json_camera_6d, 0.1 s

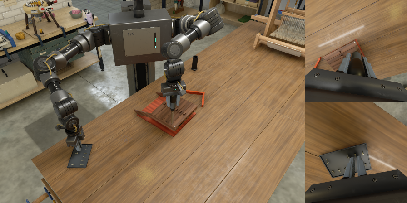R -387 243 1223, 3 75 66, 7 -66 74, 9. L 101 10 1153, 3 75 66, -98 14 -11, 35. Base. Camera 1008, -3 -75 -66
{"right": {"position": [-0.387, 0.243, 1.223], "rotation": [-0.998, -0.025, 0.066, 0.066, -0.664, 0.744], "gripper": 0.009}, "left": {"position": [0.101, 0.010, 1.153], "rotation": [0.173, 0.651, -0.739, -0.984, 0.137, -0.110], "gripper": 0.035}, "base": [0.000, 0.000, 0.000]}

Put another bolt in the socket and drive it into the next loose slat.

{"right": {"position": [-0.387, 0.250, 1.229], "rotation": [-0.997, -0.024, 0.067, 0.066, -0.663, 0.746], "gripper": 0.010}, "left": {"position": [0.101, 0.013, 1.156], "rotation": [0.173, 0.650, -0.740, -0.984, 0.137, -0.110], "gripper": 0.025}, "base": [0.000, 0.000, 0.001]}
